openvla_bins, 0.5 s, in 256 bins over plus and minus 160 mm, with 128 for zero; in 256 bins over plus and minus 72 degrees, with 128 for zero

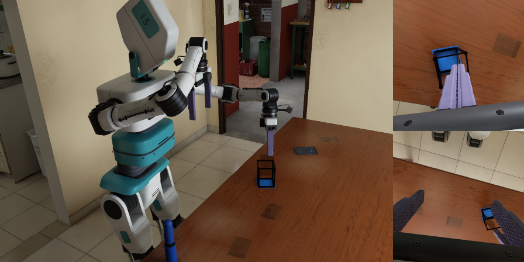R 17 -81 1455, 5 91 41, 45 -39 80, 128. L 330 99 1635, 5 98 20, -10 20 -97, 0. Base. Camera 1700, -5 -91 -41

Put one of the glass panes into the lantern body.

128 128 128 128 128 128 255 128 136 133 126 128 128 0 128 128 128
